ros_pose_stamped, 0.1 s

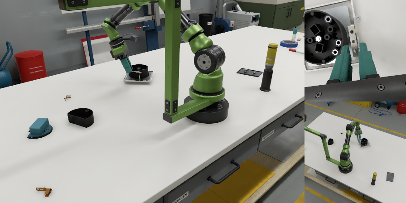R 435 44 835, -25 -25 -93, -69 72 -1, 17. Camera -573 751 1269, 69 -58 -44, -65 -76 -2
pose: {position: {x: 0.4352, y: 0.0438, z: 0.8348}, orientation: {x: 0.367, y: -0.912, z: 0.070, w: 0.166}}
gripper: {position: 0.0172}

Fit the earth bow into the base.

pose: {position: {x: 0.4354, y: 0.0440, z: 0.8349}, orientation: {x: 0.368, y: -0.912, z: 0.066, w: 0.168}}
gripper: {position: 0.0002}
